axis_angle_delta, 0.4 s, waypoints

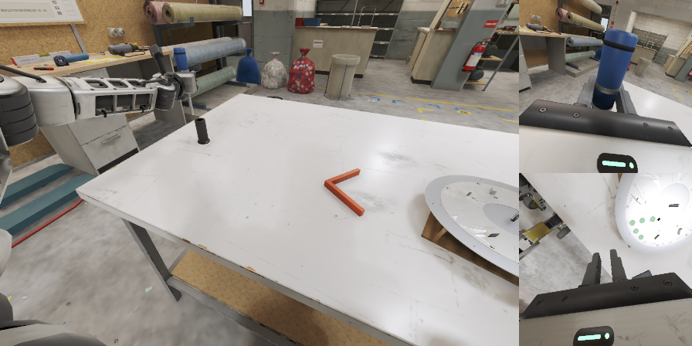R 399 -301 217, 0 0 -100, 93 -38 0, 18. L 692 545 238, 92 38 -1, 38 -92 0, 34. Base. Head 24 38. Camera 120 35 398, 72 31 -61, 40 -92 0

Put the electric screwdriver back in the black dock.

right position: 0.0 0.0 0.0; rotation: 0.14 0.46 -0.88 0.7
left position: 1.1 -1.6 -1.9; rotation: 0.04 0.01 -1.00 0.8; gripper: 0.0
base: 0.0 0.0 0.0
